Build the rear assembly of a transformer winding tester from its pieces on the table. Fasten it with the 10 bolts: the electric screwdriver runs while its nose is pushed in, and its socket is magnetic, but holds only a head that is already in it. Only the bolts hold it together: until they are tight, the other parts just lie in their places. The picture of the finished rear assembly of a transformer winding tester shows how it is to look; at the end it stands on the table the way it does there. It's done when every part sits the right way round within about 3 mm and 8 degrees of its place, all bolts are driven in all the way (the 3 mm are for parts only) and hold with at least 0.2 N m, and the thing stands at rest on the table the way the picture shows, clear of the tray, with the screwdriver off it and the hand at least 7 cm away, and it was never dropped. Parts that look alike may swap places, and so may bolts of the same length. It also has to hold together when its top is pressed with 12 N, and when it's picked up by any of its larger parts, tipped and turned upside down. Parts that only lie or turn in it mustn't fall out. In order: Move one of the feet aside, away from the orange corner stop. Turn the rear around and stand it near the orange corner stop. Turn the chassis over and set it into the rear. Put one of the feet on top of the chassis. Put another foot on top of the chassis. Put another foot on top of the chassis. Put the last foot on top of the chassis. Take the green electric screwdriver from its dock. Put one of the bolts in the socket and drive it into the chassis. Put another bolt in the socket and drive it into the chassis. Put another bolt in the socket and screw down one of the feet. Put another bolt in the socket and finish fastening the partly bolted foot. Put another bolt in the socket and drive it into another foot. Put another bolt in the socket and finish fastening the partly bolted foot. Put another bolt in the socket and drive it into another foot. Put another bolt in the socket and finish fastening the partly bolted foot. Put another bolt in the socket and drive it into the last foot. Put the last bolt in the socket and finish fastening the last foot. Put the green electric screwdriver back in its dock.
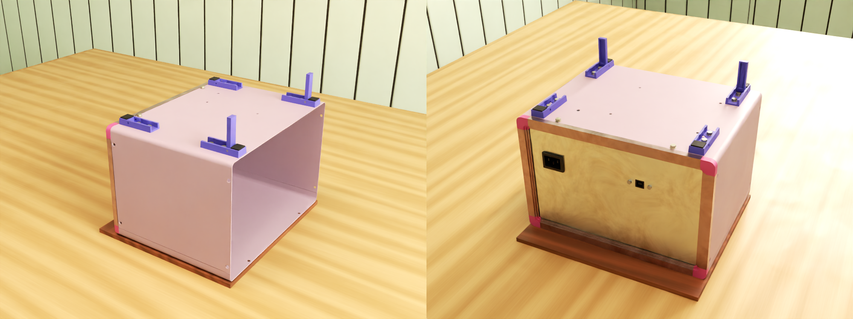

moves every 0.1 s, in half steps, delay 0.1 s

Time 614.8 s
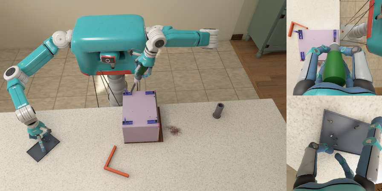C549 R367760405500600501409500459009t500489611i596500608m500511611r404500608e331708468 L501688453465594498431476569028t500523622i521500623m500482622r479500622e584656480

L496502504i460495468m499538470r539495471
L496502501i460495468m499537470r539495471
L499500501i460495468m499538470r539495471
L500498503i460495468m499538469r539495471
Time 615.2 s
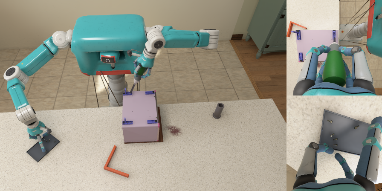C549 R367761405500600501409500459009t500489611i596500608m500511611r404500608e331708468 L500690453465594498431476568028t500523622i521500623m500482622r479500622e584657479

L500494503i460495468m499538470r539495471
Li460495468m499537470r539495471
Li460495468m499538470r539495471
Li460495468m499538470r539495471
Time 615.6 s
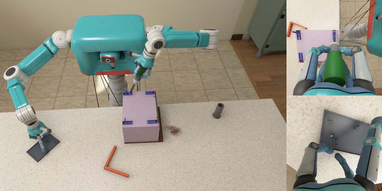C549 R367761405500600501409500459009t500489611i596500608m500511611r404500608e331708468 L500690453465594498431476568028t500523622i521500623m500482622r479500622e584657479

Li460495468m499538470r539495471
Li460495468m499538470r539495471
Li460495468m499538470r539495471
Li460495468m499538470r539495471
L500494500i460495468m499538470r539495471
L500492497t500477487i460495468m499538470r539495471
Li460495468m499538470r539495471
L501494501i460495468m499537470r539495471
